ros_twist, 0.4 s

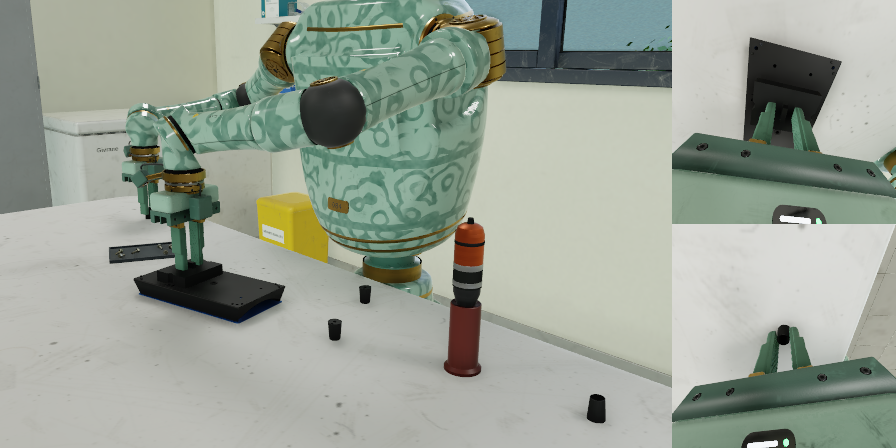R 282 -555 25, 1 0 -100, -97 -26 -1, 17. L 463 -28 60, 0 0 -100, -97 -26 0, 24. Base. Camera 967 913 395, -64 -72 -25, -75 66 0

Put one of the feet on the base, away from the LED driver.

right_twist: {linear: {x: -0.001, y: 0.001, z: 0.011}, angular: {x: 0.00, y: 0.00, z: 0.00}}
right_gripper: {position: 0.000}
left_twist: {linear: {x: -0.001, y: 0.001, z: 0.009}, angular: {x: 0.00, y: 0.00, z: 0.00}}
left_gripper: {position: 0.024}
cmd_vel: {linear: {x: 0.000, y: 0.000}, angular: {z: 0.000}}
